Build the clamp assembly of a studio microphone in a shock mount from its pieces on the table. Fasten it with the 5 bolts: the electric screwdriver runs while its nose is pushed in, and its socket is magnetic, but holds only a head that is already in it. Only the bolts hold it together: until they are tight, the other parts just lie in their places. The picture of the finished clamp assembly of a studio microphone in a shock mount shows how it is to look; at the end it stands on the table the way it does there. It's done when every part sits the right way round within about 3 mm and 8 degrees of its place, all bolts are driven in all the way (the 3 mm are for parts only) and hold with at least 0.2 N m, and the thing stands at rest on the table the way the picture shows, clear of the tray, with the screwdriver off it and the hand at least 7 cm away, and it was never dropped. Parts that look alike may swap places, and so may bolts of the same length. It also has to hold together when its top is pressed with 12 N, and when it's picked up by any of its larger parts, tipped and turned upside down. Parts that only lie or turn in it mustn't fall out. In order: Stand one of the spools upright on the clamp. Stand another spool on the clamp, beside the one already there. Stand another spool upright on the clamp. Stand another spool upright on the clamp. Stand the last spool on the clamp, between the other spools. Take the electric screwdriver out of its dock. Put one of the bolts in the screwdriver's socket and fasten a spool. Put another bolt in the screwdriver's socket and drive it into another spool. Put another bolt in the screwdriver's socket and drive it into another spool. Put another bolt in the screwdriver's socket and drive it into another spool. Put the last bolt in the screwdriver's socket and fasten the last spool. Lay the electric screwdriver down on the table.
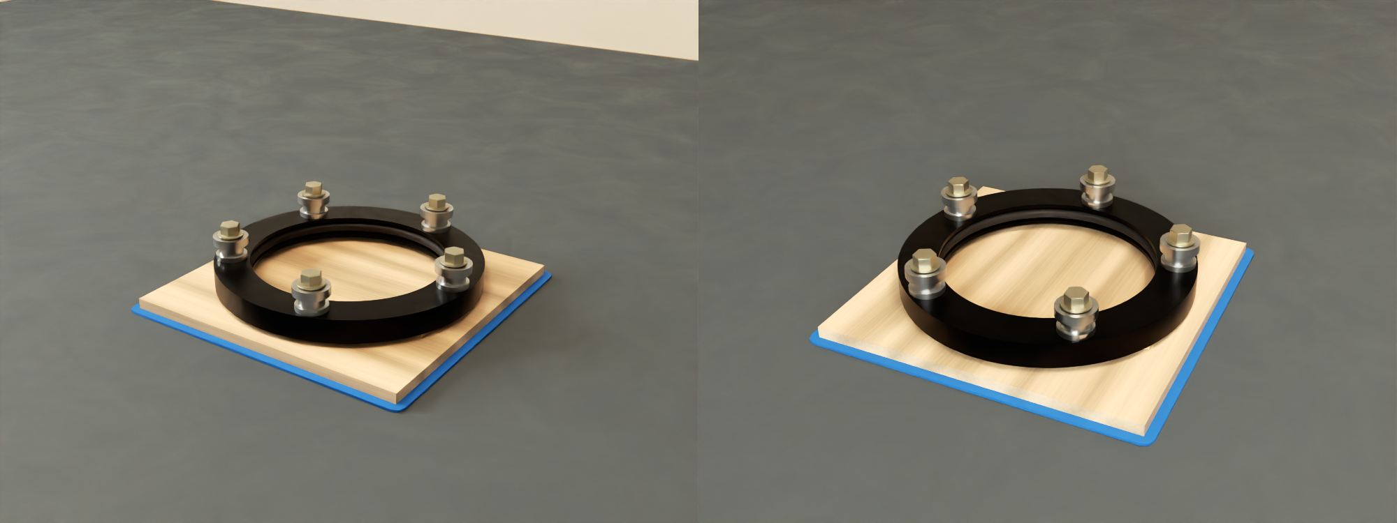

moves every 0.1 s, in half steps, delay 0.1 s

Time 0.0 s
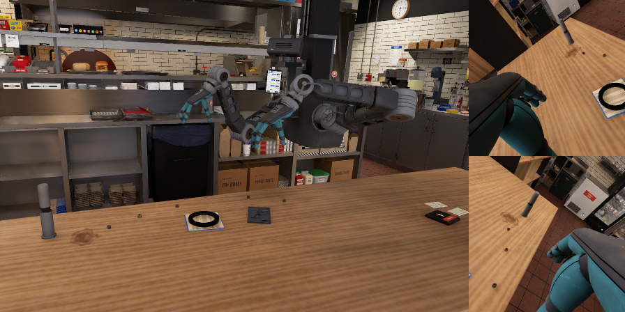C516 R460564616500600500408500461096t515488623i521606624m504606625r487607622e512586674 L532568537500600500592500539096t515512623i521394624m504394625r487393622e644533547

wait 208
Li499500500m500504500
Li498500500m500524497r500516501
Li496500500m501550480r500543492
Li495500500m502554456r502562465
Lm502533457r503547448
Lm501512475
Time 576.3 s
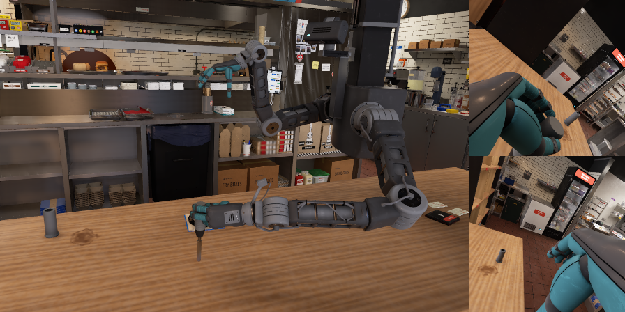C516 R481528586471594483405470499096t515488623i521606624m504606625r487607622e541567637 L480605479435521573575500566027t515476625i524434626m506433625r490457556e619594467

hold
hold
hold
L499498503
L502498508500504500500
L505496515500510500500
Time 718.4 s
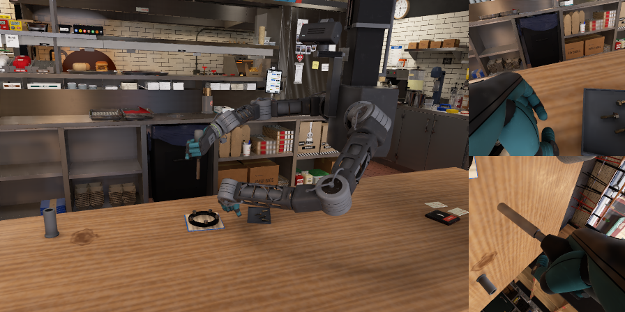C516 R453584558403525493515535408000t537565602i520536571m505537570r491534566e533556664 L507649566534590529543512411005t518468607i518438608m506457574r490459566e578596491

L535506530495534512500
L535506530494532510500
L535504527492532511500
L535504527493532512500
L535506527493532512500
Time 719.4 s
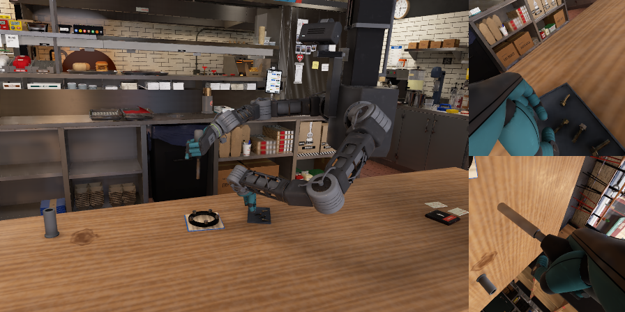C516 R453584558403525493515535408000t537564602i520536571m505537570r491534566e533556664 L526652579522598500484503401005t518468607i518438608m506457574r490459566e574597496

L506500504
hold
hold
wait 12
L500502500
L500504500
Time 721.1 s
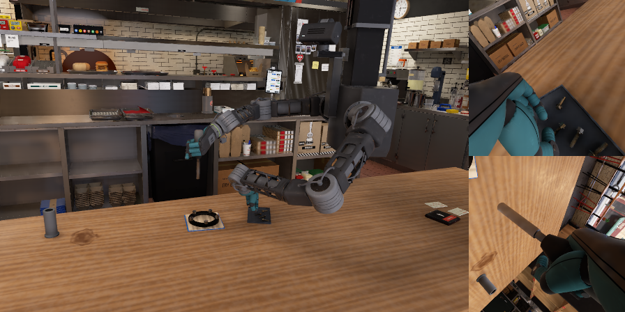C516 R453584558403525493515535408000t537564602i520536571m505537570r491534566e533556664 L527652580521598498481502402005t518468607i518438608m506457574r490459566e573597497

L504506498500502500500
L505508496
L506510495498502501500
L506510495
Rt496510494 L505510497500502500500
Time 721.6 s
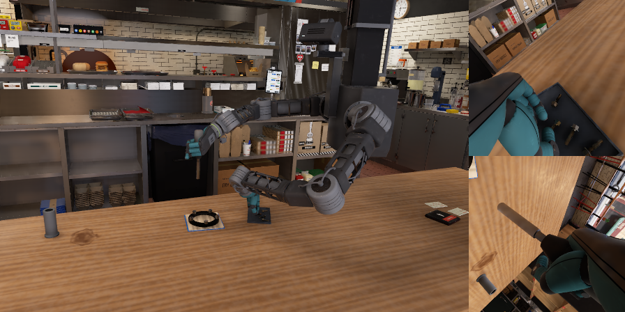C516 R453584558403525493515535408000t537564602i520536571m505537570r491534566e533556664 L529655579521598497479501402005t518468607i518438608m506457574r490459566e574598496

L504510500
L503508501
L500508500e497496499
L497510499
L496508500
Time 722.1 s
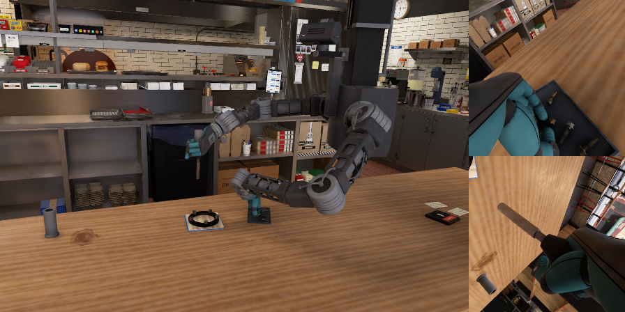C516 R453584558403525493515535408000t536564603i520536571m505537570r491534566e533556664 L529657579521598497479502402005t518468607i518438608m506457574r490459566e574598496

L498506501
L498506501
L500500500
Rt497510494
Lt499500500
hold
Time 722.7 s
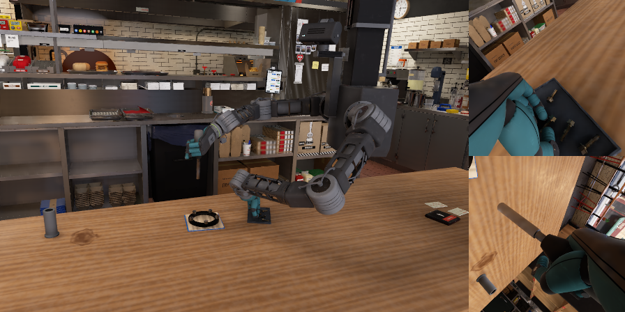C516 R453584558403525493515535408000t537564603i520536571m505537570r491534566e533556664 L529658579521598497479502402004t517467606i518439608m506457574r490459566e574598497

Rt498510494
hold
Lt500498500i500503500
Li500502499
Lt501496499i501504498m500500497r500500498
Lt501494497i501506497r500500497
Lt501496498i501504498m500500497r500500497
L498502501t500497499i500503499m500500497r500500497
Lt500498500i500502500m500500497r500500497
Rt497510493 Lm500500497
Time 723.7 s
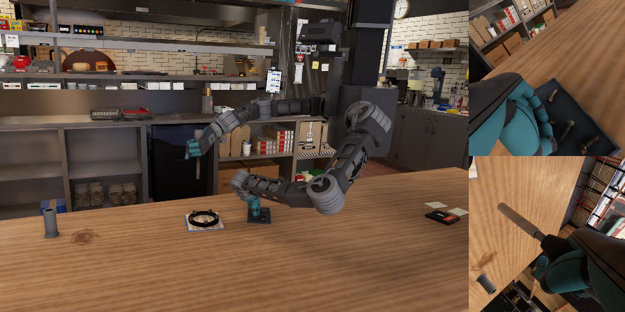C516 R453584558403525493515535408000t537564603i520536571m505537570r491534566e533556664 L529658579521598497479502402000t518461604i519445605m506457570r490459562e574598497

Lt500497499i501503499m500500497r500500497
L500502500m500500497
Ri502509482 Li500503499m500500497r500499497
Lt500499500i500502500
Lm500499499r500499499
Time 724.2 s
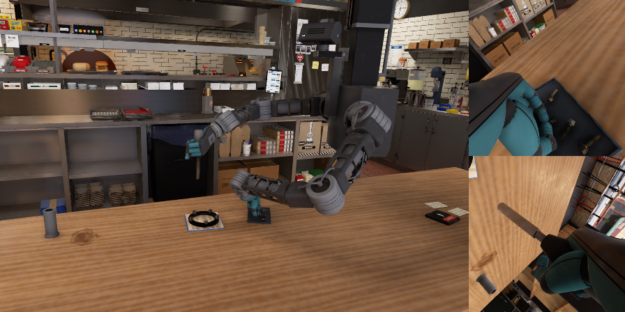C516 R453584558403525493515535408000t537565602i520536571m505537570r491534566e533556664 L529658579521598497479502402000t518460604i519445606m506457565r490459558e574598497

Lt500497499i501503499m500499499r500498499
Lt500496499m500499499
Li500504498
hold
Ri501509482
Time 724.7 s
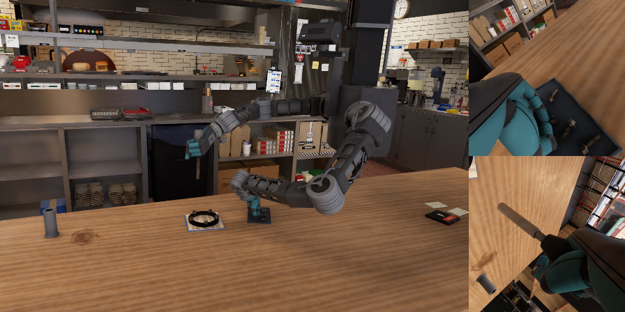C516 R453584558403525493515535408000t537565602i520536571m505537570r491534566e533556664 L529658579521598497479502402000t518460605i519445606m506455563r490457556e574598497

Rt497509495
Le521532516
hold
L503502501t500496498
hold
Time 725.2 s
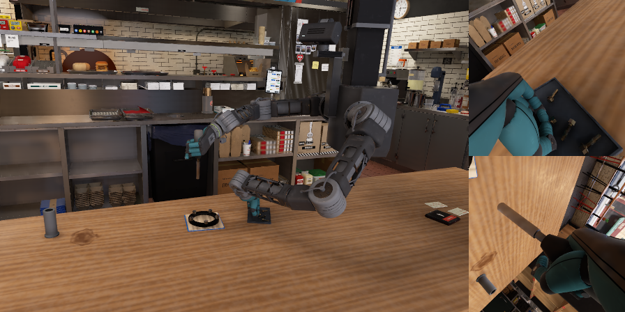C516 R453584558403525493515535408000t537564603i520536571m505537570r491534566e533556664 L529658579521598497479502402000t518460605i519445606m506455563r490457556e576602499

hold
hold
hold
hold
hold
hold
hold
hold
hold
hold
hold
Rt497510494
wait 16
Rt497510493
hold
hold
hold
hold
hold
hold
Rt497509495 Lt501492496i502508495
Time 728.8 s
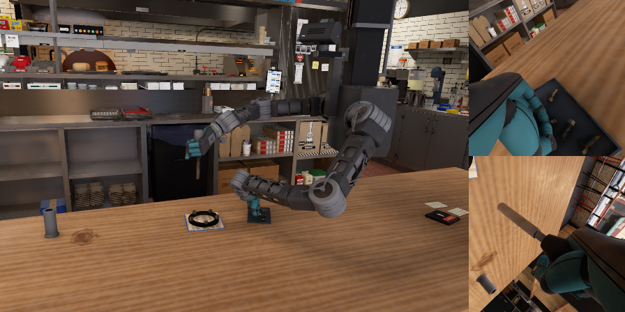C516 R453584558403525493515535408000t537565602i520536571m505537570r491534566e533556664 L529658579521598497479502402000t518460605i519445607m506455563r490457556e576602499

L502498499t502486492i503513491m500500501r500501501
L500492500t502484490i503515489
L498482501t502484490i503516489m500499500r499500500
L496474500501498497500m500500499
L492474497503494492500m500500499
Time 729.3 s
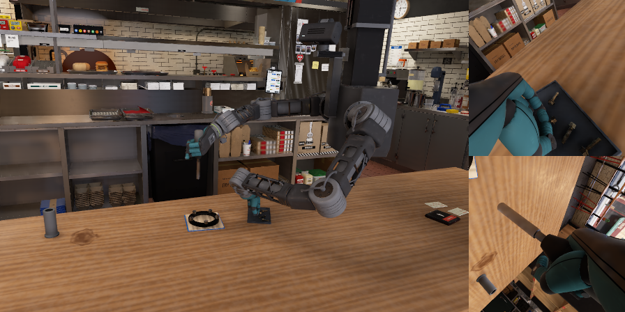C516 R453584558403525493515535408000t537564602i520536571m505537570r491534566e533556664 L529655579521598497479502402000t518460605i519445607m506455564r490457557e576602498

L487476495506492484500r500500499
L483478497509488478500
L479480497509484473500
L480482496510484471500
L479482494510484471500
